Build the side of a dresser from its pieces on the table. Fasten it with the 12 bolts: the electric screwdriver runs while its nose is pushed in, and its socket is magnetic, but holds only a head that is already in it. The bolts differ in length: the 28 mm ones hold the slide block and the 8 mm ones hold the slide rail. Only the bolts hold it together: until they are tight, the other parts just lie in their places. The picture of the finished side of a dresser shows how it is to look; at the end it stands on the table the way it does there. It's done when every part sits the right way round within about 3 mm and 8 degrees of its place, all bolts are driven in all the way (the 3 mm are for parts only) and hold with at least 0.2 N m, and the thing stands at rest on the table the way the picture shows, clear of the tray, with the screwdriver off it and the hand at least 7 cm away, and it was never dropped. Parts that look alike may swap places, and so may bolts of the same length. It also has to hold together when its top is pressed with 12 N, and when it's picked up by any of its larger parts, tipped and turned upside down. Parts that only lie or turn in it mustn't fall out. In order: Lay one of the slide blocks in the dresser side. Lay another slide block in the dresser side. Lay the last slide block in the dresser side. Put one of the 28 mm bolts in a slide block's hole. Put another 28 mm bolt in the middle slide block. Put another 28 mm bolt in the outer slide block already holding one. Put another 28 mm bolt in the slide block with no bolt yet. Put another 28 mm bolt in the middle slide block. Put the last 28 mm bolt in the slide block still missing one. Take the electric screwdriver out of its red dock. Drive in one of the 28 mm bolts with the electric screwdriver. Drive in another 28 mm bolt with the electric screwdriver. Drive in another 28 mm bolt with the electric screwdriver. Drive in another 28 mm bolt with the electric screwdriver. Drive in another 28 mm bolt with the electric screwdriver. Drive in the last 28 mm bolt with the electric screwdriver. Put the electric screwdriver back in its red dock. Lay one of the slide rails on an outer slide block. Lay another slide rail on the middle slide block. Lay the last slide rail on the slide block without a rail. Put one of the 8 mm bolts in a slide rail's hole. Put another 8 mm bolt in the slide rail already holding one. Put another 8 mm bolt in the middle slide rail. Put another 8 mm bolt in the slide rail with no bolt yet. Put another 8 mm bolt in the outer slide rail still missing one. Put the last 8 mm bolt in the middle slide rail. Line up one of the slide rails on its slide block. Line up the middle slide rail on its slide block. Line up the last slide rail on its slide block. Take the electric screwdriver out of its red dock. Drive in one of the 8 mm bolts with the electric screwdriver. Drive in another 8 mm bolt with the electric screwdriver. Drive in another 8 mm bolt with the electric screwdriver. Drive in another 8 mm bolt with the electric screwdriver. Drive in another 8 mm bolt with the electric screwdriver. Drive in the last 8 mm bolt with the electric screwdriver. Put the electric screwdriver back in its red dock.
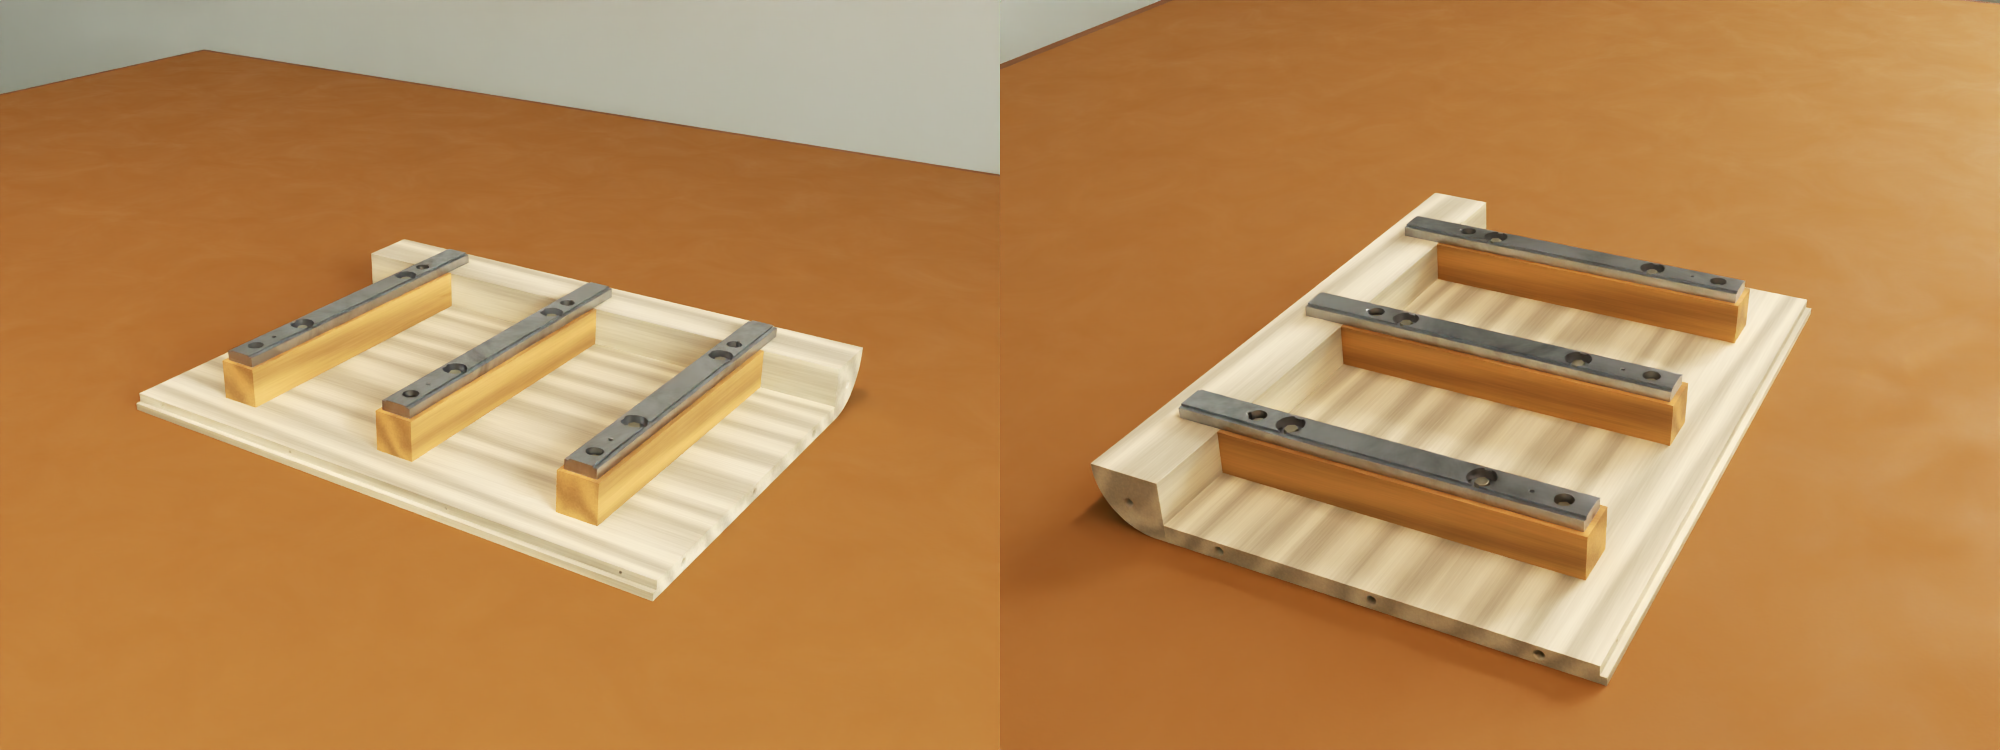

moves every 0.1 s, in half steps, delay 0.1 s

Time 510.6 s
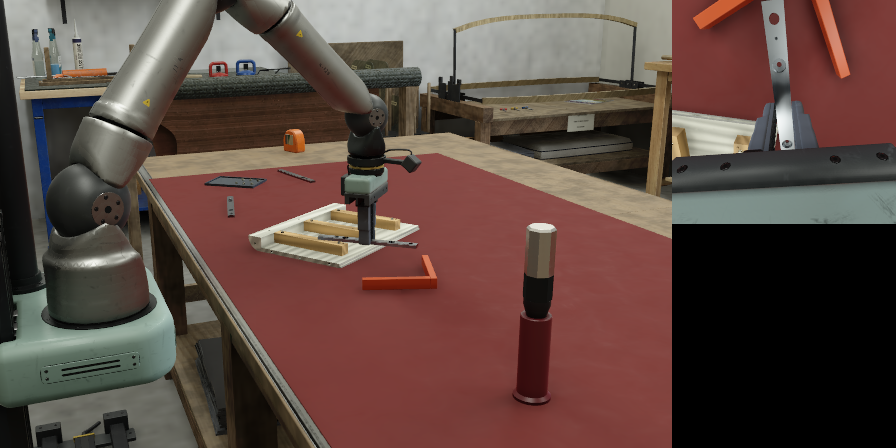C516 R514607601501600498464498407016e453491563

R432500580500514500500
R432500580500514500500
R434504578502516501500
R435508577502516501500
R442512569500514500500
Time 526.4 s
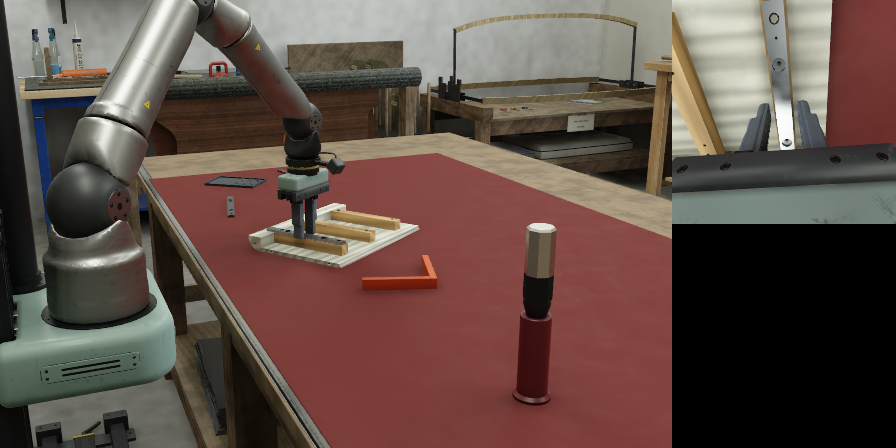C516 R487613634500600497444498417028e440496580

R482468538504510505504
R469470561506514506500
R458478578506520509500
R451486588508522510500
R449494591509524508500
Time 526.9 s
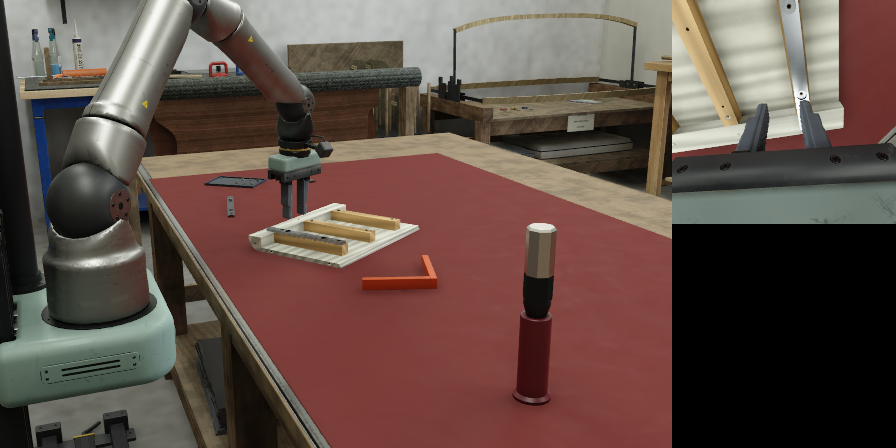C516 R479606648494600502434498425032e437498584

R448496593509524508500
R447500594509524508500
R447502594512524508500
R447502594513524506500
R447504594513524506500
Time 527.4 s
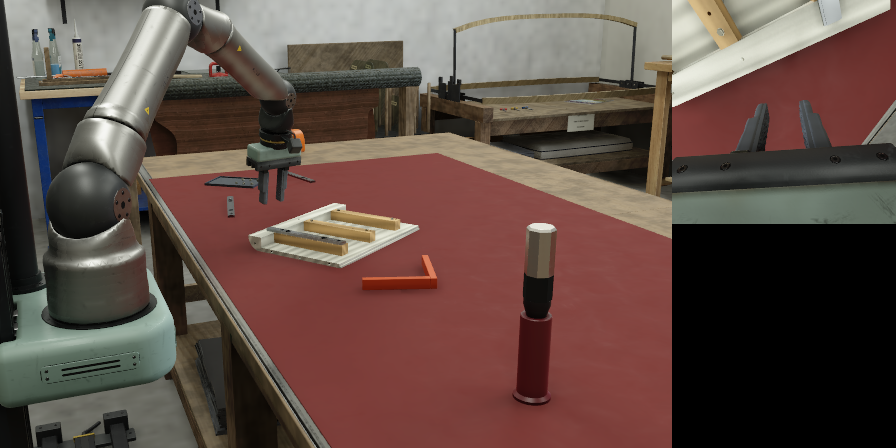C516 R465605673489599513418498442032e432507594

R447508594510524507500
R449508591511524505500
R451510592514524504500
R450514594514524504500
R451518592512524503500
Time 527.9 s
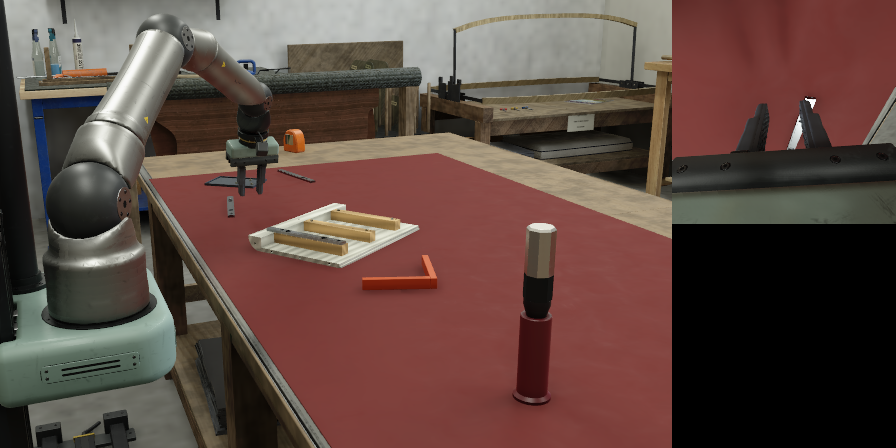C516 R450608699488596525407498462032e426521604

R451522588512522503500
R455524583512522503500
R463526569511518502500
R473526552509512501500
R486520532506508499500
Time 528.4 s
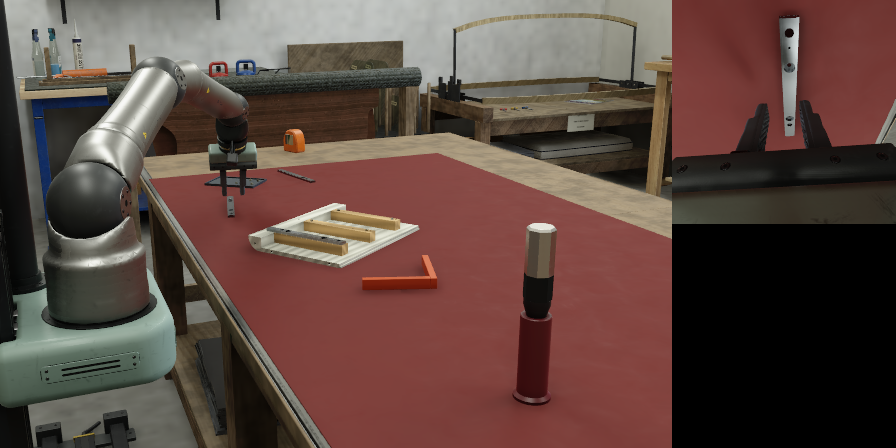C516 R438614720491593536402498480032e420540613

R493512514503504499500
R497504505
hold
hold
hold
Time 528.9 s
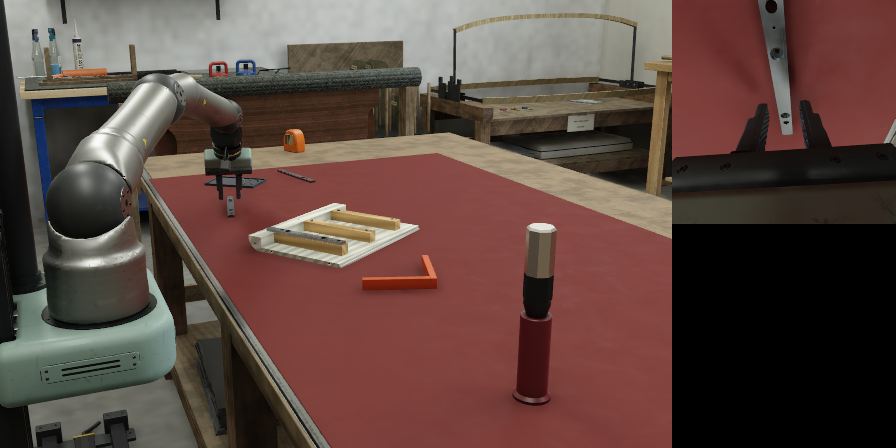C516 R437617723492592538401499483032e420542614

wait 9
R500504500
R499508502
R501516503
R501522503
R502518501
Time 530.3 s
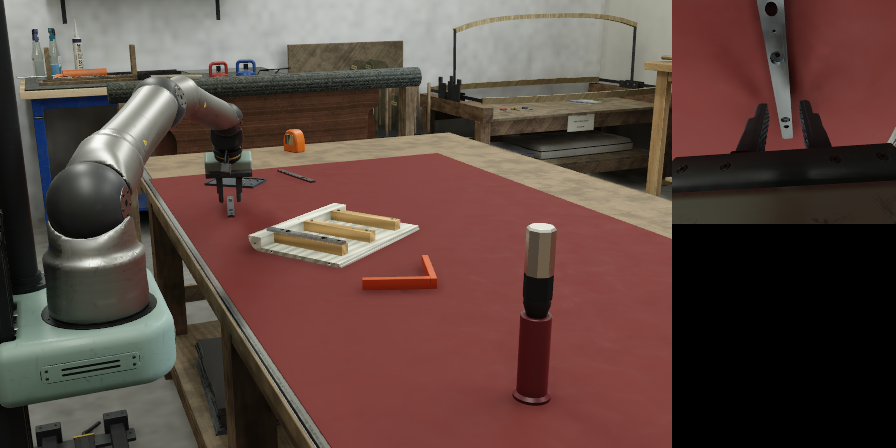C516 R437620723492592538401499483032e420545615

R500512500
R500506500
hold
hold
R500500500500500500468
hold
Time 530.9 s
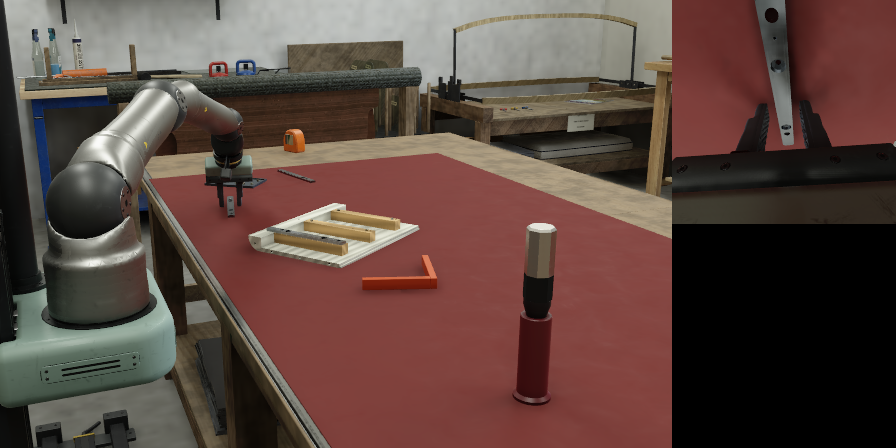C516 R437621723492592538401499483032e420546615

hold
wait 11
R500498500
R500494500
R504484498
R507474493500498500500
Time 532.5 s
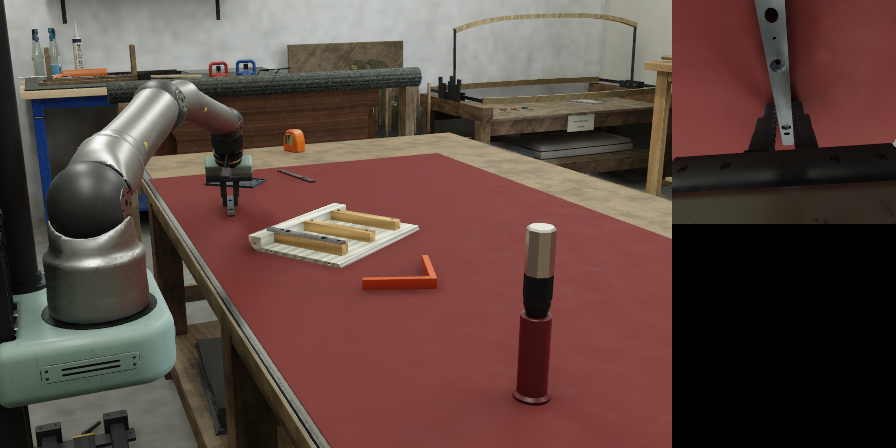C516 R437620723492592538401499483016e420545615

R518466481500494500500
R529462467500488500500
R546464449500484500500
R558470438500480500500
R563476431500476500500
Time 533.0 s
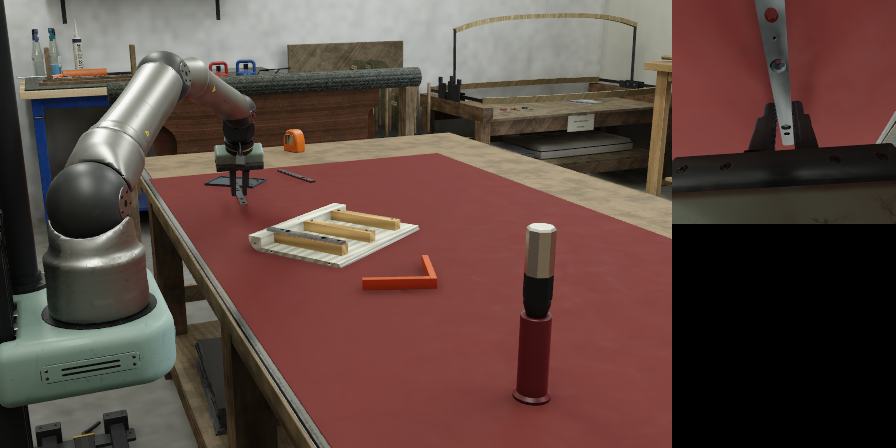C516 R447611713488592538404499471016e426528608

R565480428499474502500
R568484427499476502500
R569486426498476499500
R566490426498474499500
R564492425499474502500
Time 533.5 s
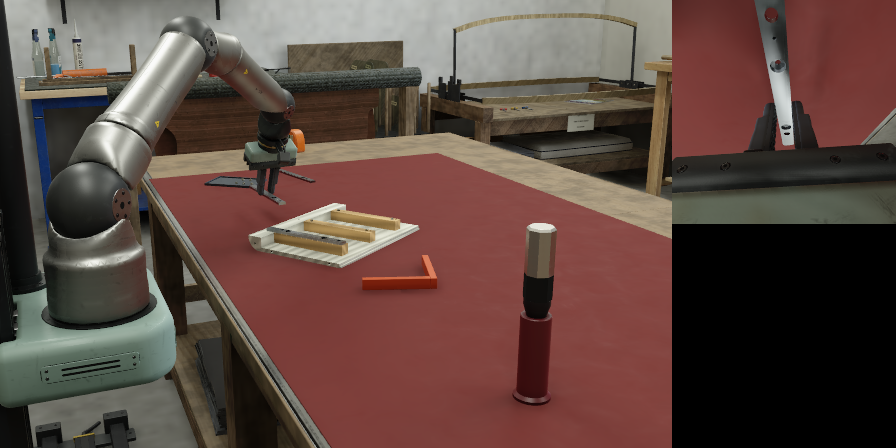C516 R465607693479592533414499449016e441515597

R566494426499476502500e545478465
R567494424500476500500
R567498424500474500500
R569500426500474500500
R568502427499476502500
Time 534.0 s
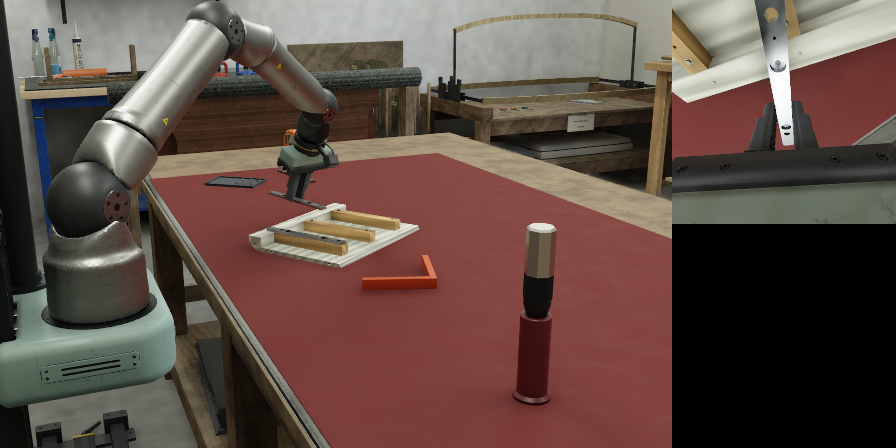C516 R484606673472592528429499430016e454511587

R566506429499476502500
R562514436498478499500
R551518445500480500500
R537520459500486500500
R527518474500492500500
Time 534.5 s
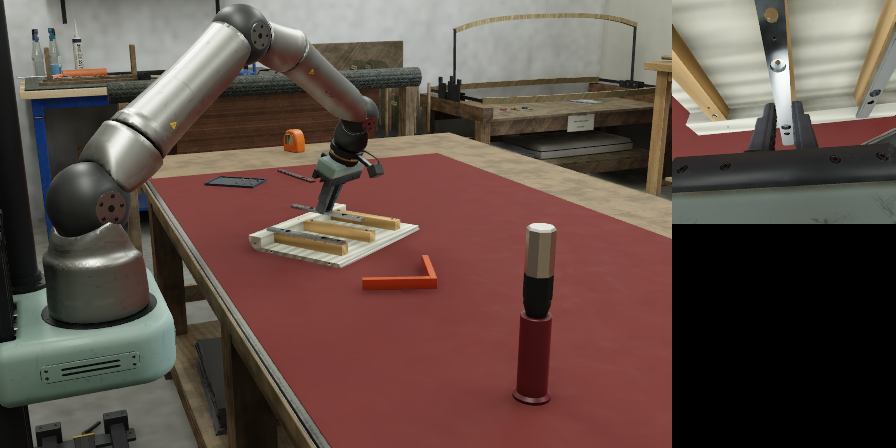C516 R498610657467592522443499418016e465513581

R511514488
R503508495498498499500
R501502498
R500500500500500500500
hold
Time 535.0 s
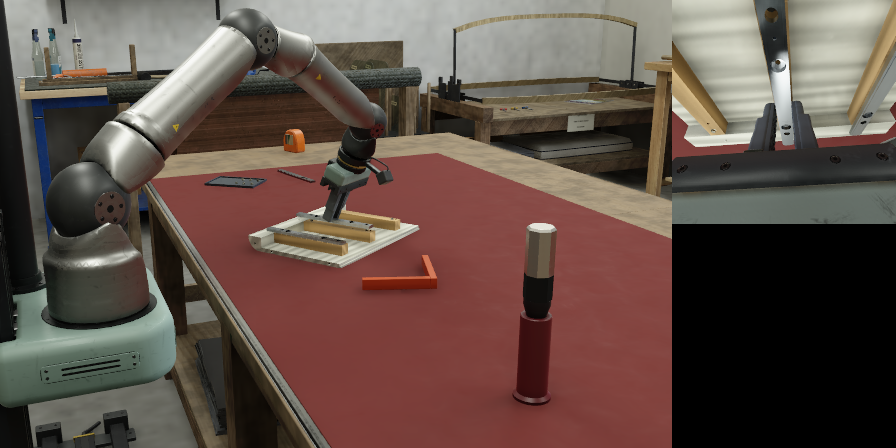C516 R500612656466592520445499416016e466514581

R500498500
hold
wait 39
R500502500
hold
R500506500
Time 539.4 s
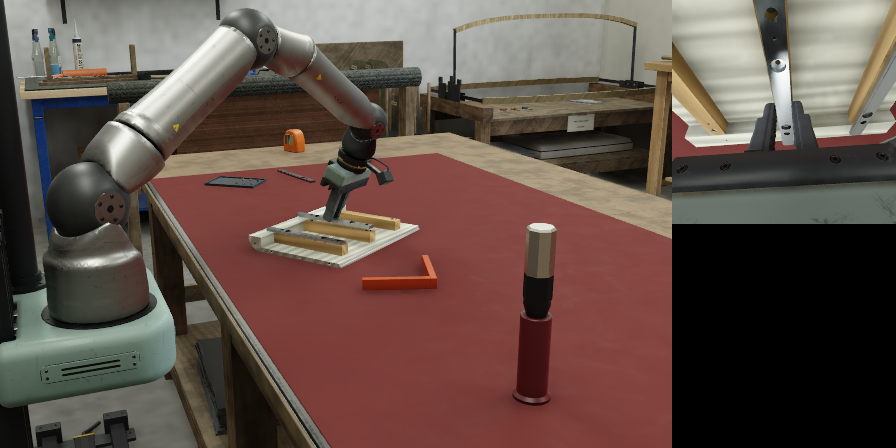C516 R500612656466592521445499417016e466514581

R500508500
R500508500
R500506500
R500504500
R500504500
